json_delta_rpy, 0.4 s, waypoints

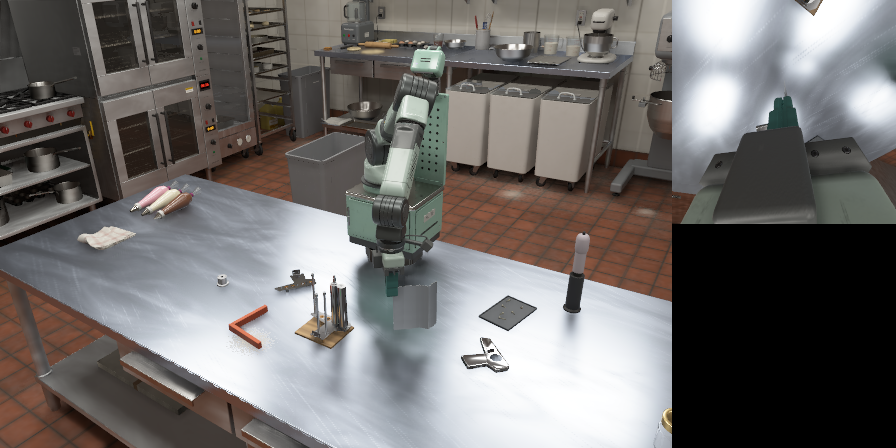R 435 252 165, -2 0 -100, -76 -65 1, 0. Camera 1507 891 947, -72 -54 -43, -59 81 -4

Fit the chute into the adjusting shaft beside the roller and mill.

{"arm": {"position": {"x": 64.6, "y": -119.2, "z": 90.3}, "rotation": {"roll": 2.1, "pitch": 1.8, "yaw": 6.6}}}
